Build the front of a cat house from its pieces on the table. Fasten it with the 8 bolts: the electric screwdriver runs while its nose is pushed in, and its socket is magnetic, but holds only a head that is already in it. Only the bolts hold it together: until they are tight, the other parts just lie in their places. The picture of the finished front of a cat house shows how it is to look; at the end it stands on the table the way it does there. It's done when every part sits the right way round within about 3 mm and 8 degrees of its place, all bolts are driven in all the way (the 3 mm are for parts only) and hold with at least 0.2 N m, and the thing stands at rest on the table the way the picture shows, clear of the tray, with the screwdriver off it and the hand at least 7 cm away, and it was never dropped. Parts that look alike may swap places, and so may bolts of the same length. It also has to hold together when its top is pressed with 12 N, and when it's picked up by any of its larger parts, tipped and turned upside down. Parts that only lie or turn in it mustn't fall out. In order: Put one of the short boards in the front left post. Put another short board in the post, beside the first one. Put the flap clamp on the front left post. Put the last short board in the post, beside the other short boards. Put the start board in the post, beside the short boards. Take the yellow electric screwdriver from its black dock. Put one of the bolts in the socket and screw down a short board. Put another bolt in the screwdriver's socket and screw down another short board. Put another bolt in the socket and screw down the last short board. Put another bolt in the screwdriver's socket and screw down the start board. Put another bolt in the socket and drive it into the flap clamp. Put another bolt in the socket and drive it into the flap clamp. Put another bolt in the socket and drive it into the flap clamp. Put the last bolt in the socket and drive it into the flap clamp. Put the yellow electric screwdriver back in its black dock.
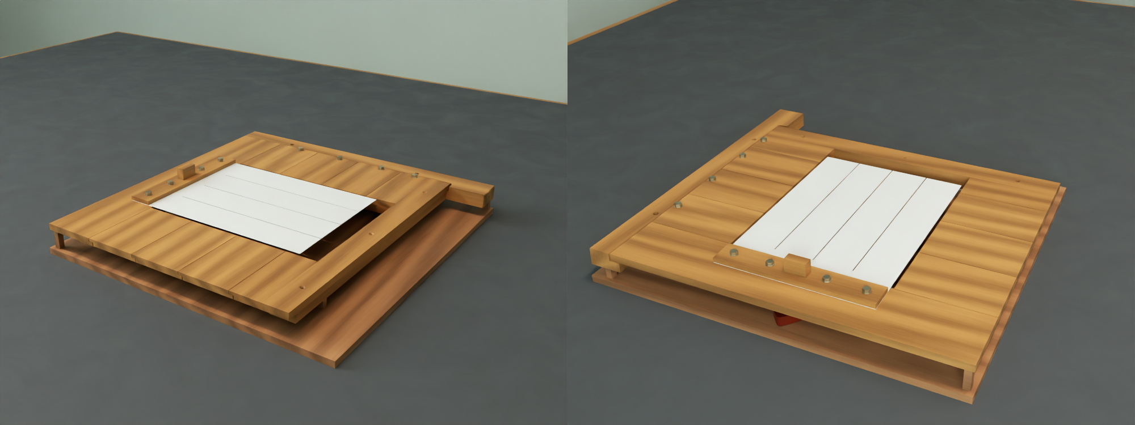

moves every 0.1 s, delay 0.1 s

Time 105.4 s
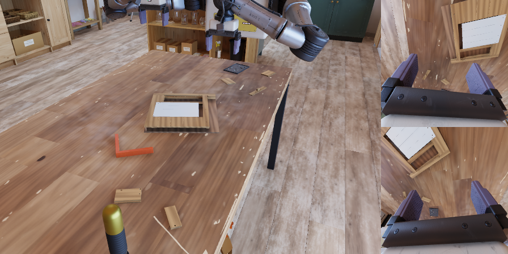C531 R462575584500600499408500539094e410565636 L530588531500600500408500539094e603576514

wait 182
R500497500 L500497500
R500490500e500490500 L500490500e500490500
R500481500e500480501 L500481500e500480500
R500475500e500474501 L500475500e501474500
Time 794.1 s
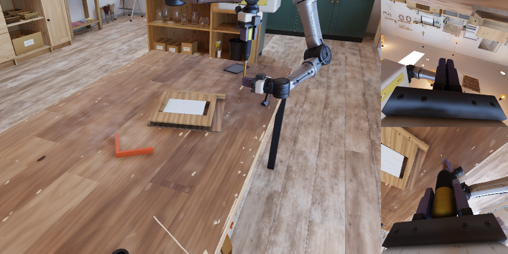C531 R563591583499600502572499570036e483546604 L561639584420506559441500419002e655620614

R500501500499457500500
R500500500500469500500 L500499500500501501496
R499500500500497500500
R499500499499525500500
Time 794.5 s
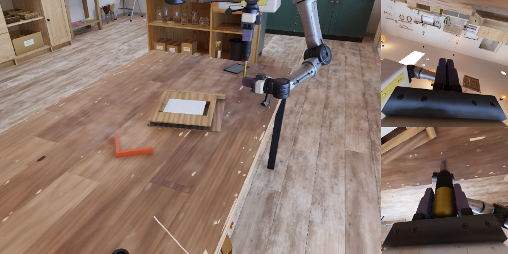C531 R562591583499600501539499592036e483545604 L561639584420506560440499420001e655620614

R500500499500541501500 L500499500500500500509
R500500499500548501500
R500500499499550501500
R499500499499550500500
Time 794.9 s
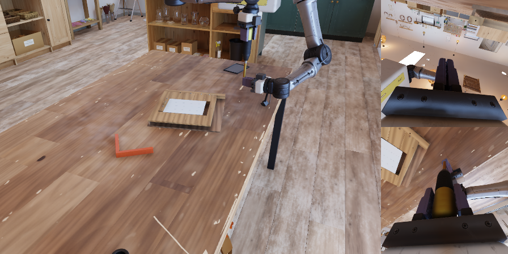C531 R562591583500600502589499546036e483547604 L561639584420506560440499420001e655620614

R499500499500550500500
R500500499500549500500
R500499500500546501500 L500499500500500501509
R500499500500539501500 L500499500
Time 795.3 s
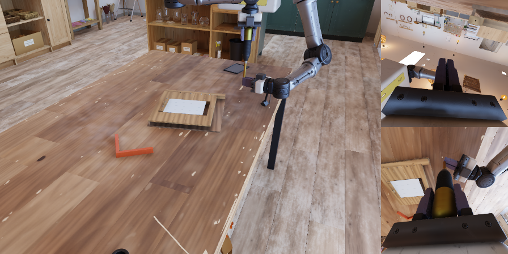C531 R562591583501600503597499475036e483549604 L561639584420506560440499420002e655620614

R499500500500523500500
hold
hold
hold
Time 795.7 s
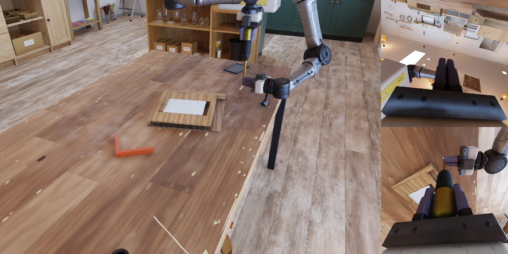C531 R562591583502600502590499456036e483550604 L561639584420505560440499420002e655620614

hold
hold
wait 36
R500499499 L500500500500500500514
R500498499 L500500499500500500511
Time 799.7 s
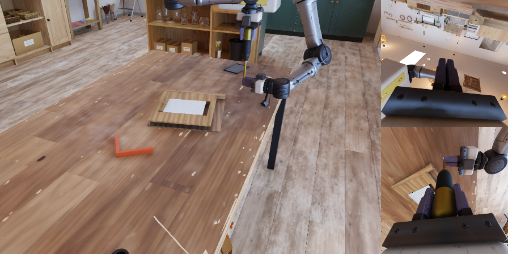C531 R562591583502600503590500456036e483550604 L561639584420505560440499420002e655620614

L501500499
L501500500
L501500501
hold
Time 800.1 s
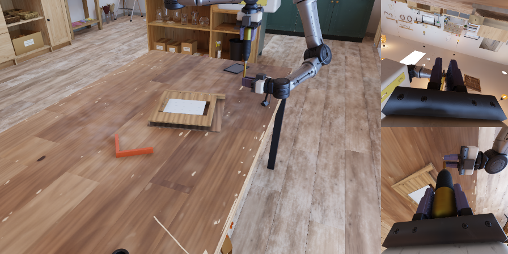C531 R562591583502600502590500456036e483549604 L561639584420505560440499420013e655620614

R500495500
R500490500
R499485499 L502500497
R496480498499501500500 L507499494
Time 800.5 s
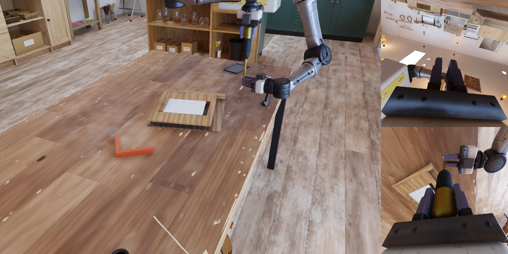C531 R562587583502600502590500456036e483548604 L562639584420505560440499420013e655619614

R487482495500503500500 L510498492
R475490490500505500500 L511499491
R464498485500507500500 L507499493
R457504482500509500500
